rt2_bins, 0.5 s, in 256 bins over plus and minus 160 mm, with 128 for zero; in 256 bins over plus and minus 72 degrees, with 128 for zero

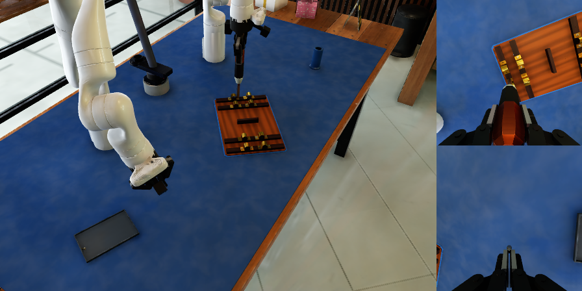R 398 -438 863, 7 28 -96, -42 -86 -29, 2. L 315 111 959, 0 1 -100, 34 -94 -1, 30. Camera 875 -878 1617, -40 60 -70, 83 55 0

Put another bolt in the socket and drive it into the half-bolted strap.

0 136 161 133 129 107 176 255 128 129 128 128 128 128 254
